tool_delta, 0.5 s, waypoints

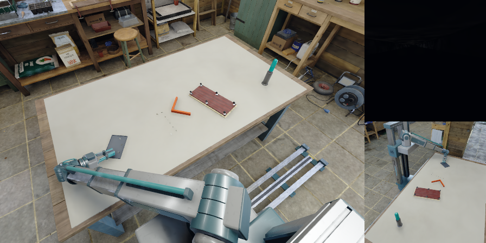R -394 883 460, 71 34 62, -66 0 75, 10. Base. Camera 902, 0 79 61, 100 0 0

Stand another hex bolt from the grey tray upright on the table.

R500500500500500500490 B500500500
